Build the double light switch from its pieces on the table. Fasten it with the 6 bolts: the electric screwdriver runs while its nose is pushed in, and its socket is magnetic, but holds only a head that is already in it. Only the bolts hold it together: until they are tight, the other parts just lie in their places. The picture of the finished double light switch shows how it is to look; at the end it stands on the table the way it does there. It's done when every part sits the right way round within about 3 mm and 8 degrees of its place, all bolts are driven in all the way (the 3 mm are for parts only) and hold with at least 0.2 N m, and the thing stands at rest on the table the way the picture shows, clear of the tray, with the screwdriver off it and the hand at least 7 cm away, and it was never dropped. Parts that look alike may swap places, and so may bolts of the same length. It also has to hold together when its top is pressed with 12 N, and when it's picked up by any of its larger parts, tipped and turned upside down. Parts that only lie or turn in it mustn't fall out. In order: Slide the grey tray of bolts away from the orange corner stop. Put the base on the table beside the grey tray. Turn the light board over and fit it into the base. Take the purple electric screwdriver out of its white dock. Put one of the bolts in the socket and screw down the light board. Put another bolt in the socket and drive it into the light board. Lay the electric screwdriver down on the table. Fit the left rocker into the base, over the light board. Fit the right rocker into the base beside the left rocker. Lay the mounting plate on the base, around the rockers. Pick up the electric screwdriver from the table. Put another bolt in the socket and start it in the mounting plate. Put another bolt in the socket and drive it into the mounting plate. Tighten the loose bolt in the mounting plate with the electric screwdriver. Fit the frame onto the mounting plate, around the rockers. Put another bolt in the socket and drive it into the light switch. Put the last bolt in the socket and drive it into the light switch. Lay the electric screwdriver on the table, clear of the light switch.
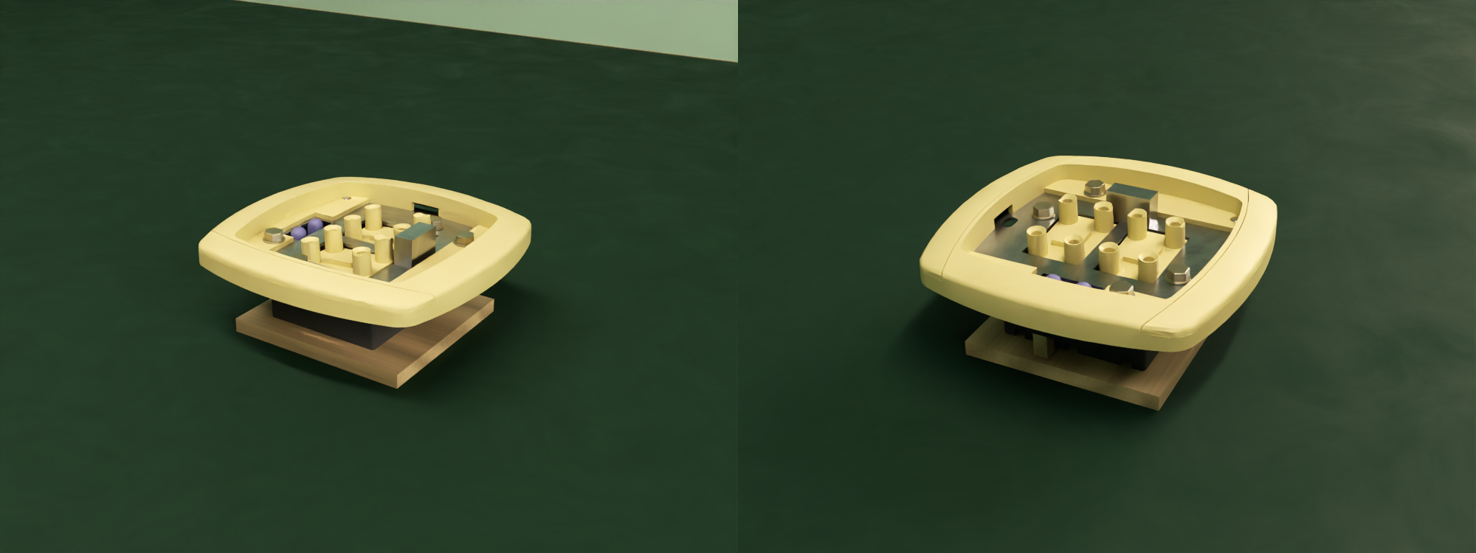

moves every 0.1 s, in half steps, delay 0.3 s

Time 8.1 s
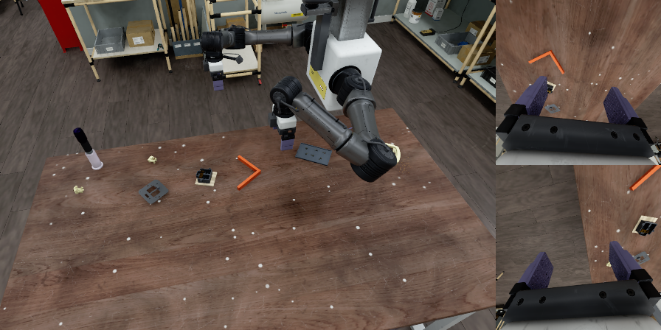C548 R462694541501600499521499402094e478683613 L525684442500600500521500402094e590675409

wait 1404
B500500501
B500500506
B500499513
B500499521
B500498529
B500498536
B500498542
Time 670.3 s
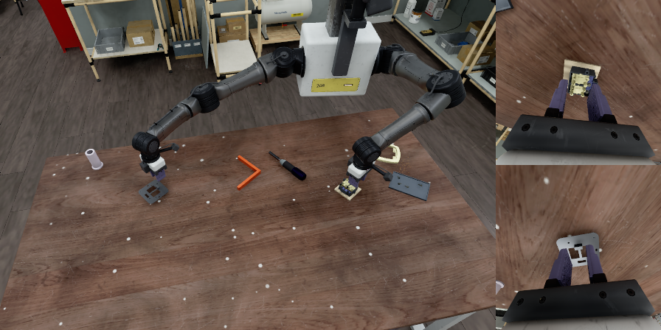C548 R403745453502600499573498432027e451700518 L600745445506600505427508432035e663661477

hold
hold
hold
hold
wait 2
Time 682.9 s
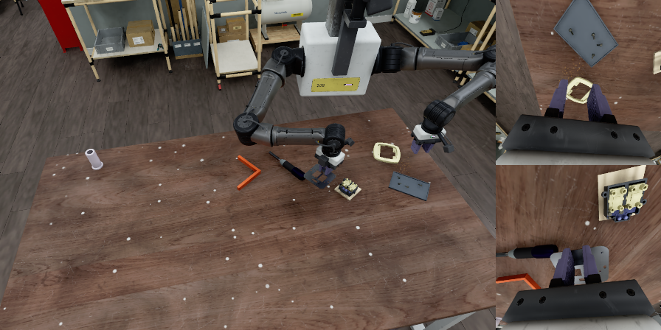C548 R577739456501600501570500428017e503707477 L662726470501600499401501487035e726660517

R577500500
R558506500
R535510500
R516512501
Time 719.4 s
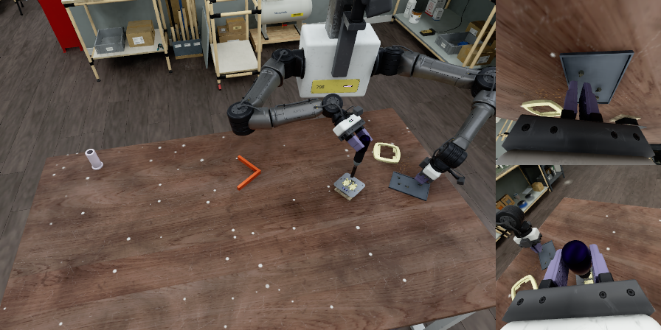C548 R599698449560542432425499434037e490693479 L668757456481597517434500425008e723679508

L498512501
L498508501
hold
hold
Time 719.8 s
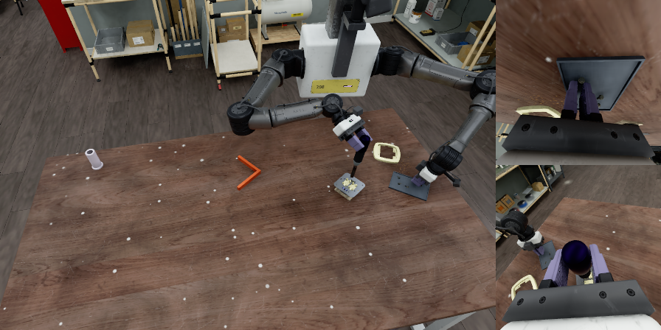C548 R599698449560542432425499434037e491693479 L667761457481597517435500424008e723681508

L500504500500500500492
hold
hold
hold
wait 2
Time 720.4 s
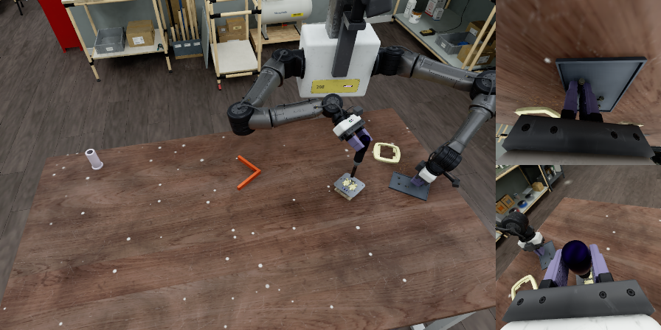C548 R599698449560542432425499434037e491693479 L668762457481597516435500424004e723681507

hold
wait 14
R511500499 L498498501
R525502499 L498492501
R546502501 L499474498500504500500
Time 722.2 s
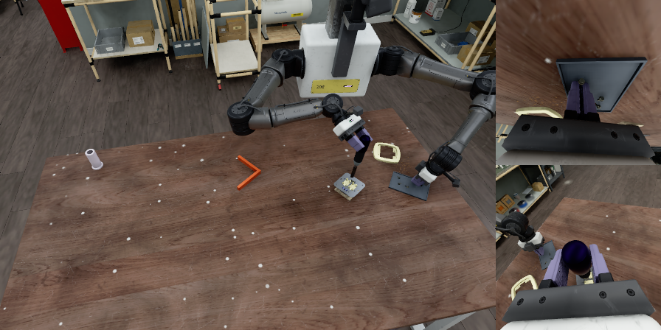C548 R599698449560542432425499434037e490693479 L668762457481597516435500424003e723681507

R562504501 L497458495499512502500
R569504499 L490452493498524506500
R569506499 L483454493497538510500
R556506502 L476464491496550513500
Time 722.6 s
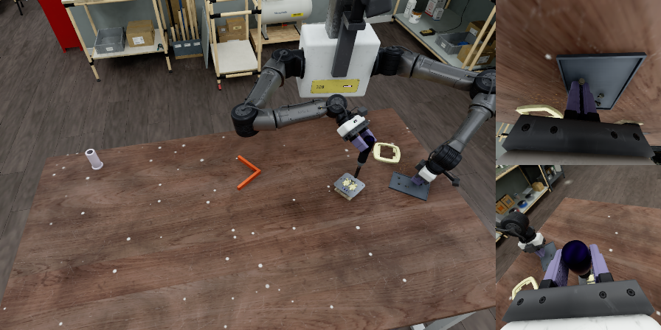C548 R606699449560542432425499434037e500694475 L667758457481597517433500426003e723679508

R541504502 L474476488496558515500
R523500500 L472488488495562517500e480502475
L470496487494562519500
L470500487495562524500
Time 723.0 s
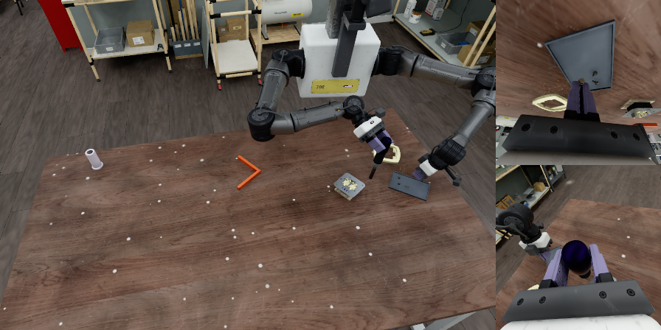C548 R620700449560542431425499434037e512695472 L663749456479596521414492450003e721678506

L470500489495560526500
L472498490492560527500
R500498500 L474500488492560527500
L472500488492558529500
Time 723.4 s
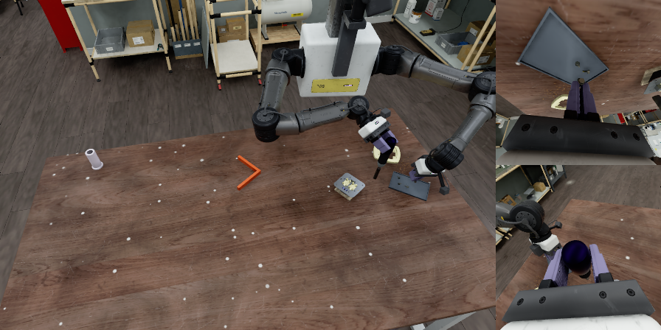C548 R621700449560542432425499434037e513694472 L657748454476593528403476495003e717681501

L470500487491556531500
L472502490492556533500
L472502490492556535500e476520481
Re500506500 L472500488489554536500
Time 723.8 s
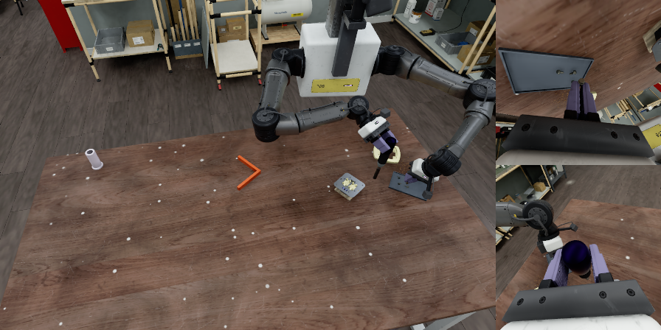C548 R621700449560542432425499434037e513694472 L651747452470589535418458538003e713686497

L472498488489552538500
L471498492489552538500
L470492489488550542500e476518483
L472494488487548544500
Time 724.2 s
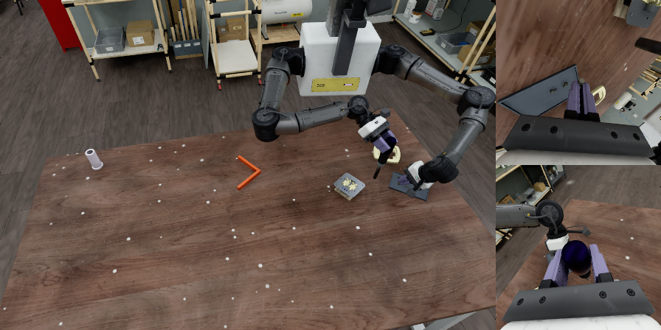C548 R621701449560542432425499434037e513696472 L646748449464583543454444569003e708692493

L474492490487546544500
L474494490485544546500
L472498490484542547500
L472500490484540549500
